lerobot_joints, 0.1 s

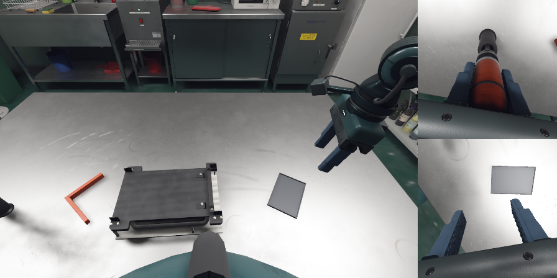R joints 76 65 -67 118 -86 93 -22, 402 -248 1053, 5 16 -99, 96 -26 0, 60. L joints 74 74 -75 51 -93 87 -23, 418 660 970, 0 0 -100, 0 -100 0, 34. Torso joints 446. Base. Head 0 44. Camera 112 1 1378, 72 0 -69, 0 -100 0
{"right_j1.pos": 76.4, "right_j2.pos": 64.7, "right_j3.pos": -66.7, "right_j4.pos": 117.9, "right_j5.pos": -86.0, "right_j6.pos": 93.2, "right_j7.pos": -21.9, "right_grip.pos": 55, "left_j1.pos": 73.8, "left_j2.pos": 74.0, "left_j3.pos": -75.0, "left_j4.pos": 51.0, "left_j5.pos": -93.3, "left_j6.pos": 86.8, "left_j7.pos": -23.5, "left_grip.pos": 31, "t1.pos": 446.3, "forward.pos": 0.0, "left.pos": 0.0, "turn_left.pos": 0.0, "pan.pos": 0.1, "tilt.pos": 43.9}

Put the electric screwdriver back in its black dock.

{"right_j1.pos": 76.4, "right_j2.pos": 64.8, "right_j3.pos": -66.7, "right_j4.pos": 118.0, "right_j5.pos": -86.0, "right_j6.pos": 93.2, "right_j7.pos": -22.0, "right_grip.pos": 55, "left_j1.pos": 72.2, "left_j2.pos": 73.9, "left_j3.pos": -75.2, "left_j4.pos": 51.0, "left_j5.pos": -92.5, "left_j6.pos": 85.1, "left_j7.pos": -23.3, "left_grip.pos": 22, "t1.pos": 446.4, "forward.pos": 0.0, "left.pos": 0.0, "turn_left.pos": 0.0, "pan.pos": 0.1, "tilt.pos": 43.9}
